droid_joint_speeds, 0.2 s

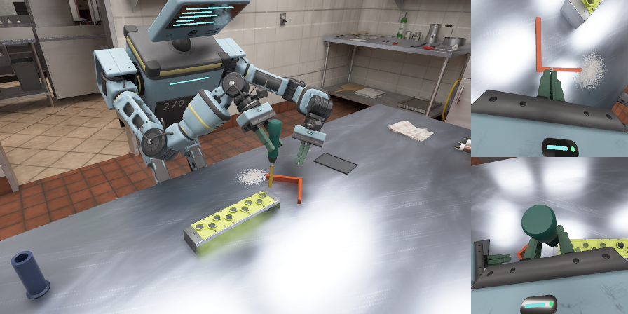R joints 92 -1 -41 90 15 -96 35, 660 4 229, 71 14 -69, 19 -98 0, 29. L joints 94 42 -60 85 90 -75 157, 605 193 81, 13 -51 -85, -86 -49 16, 2. Torso joints 354. Base. Camera 1175 -518 601, -70 52 -49, 60 80 0

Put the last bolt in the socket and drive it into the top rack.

[0.00, 0.00, 0.00, 0.00, 0.00, 0.00, 0.00, 1.00, -0.34, -0.22, 0.28, 0.11, 0.05, 0.74, -0.43, 1.00, 0.000, 0.000, 0.000, 0.00]
